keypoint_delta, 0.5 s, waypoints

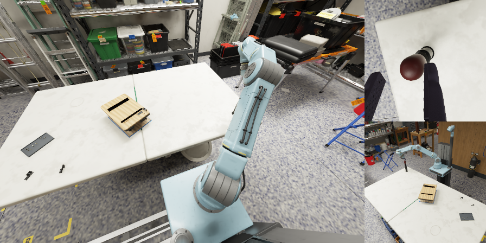R 386 435 630, 16 87 -46, -95 1 -32, 46. Base. Camera 704, 0 78 62, 100 0 0

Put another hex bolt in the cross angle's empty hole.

R427496497465501490534500513
